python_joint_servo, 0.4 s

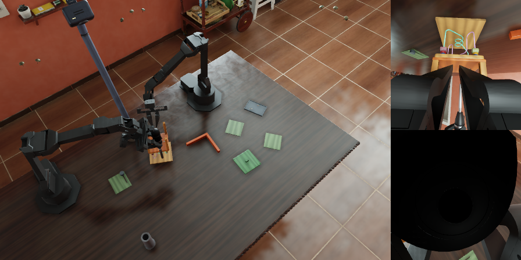R joints 65 9 77 -6 55 10, 306 7 278, 35 53 -77, 83 -55 0, 36. L joints 100 0 122 -58 54 -78, 132 80 136, 63 -40 -67, 53 85 0, 9. Camera 941 -272 1317, -46 34 -82, 63 77 -3
right.servo_j([1.128, 0.166, 1.336, -0.110, 0.955, 0.176])
right.gripper.move(0.036)
left.servo_j([1.751, -0.004, 2.121, -1.019, 0.949, -1.356])
left.gripper.move(0.009)

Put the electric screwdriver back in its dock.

right.servo_j([0.956, 0.186, 1.289, -0.095, 0.974, 0.150])
right.gripper.move(0.031)
left.servo_j([1.845, -0.072, 2.118, -0.958, 1.066, -1.370])
left.gripper.move(0.036)
